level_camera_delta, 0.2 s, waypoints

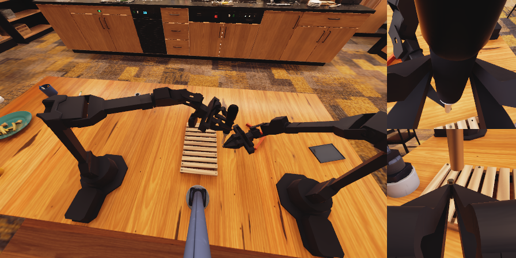R 147 536 289, -91 28 -30, -29 6 96, 2. L 135 384 293, 85 42 -32, -35 0 -94, 29. Camera 659, 0 81 59, 100 0 0

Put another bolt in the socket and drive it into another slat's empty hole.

R509486506503511515498 L503490503500500500495
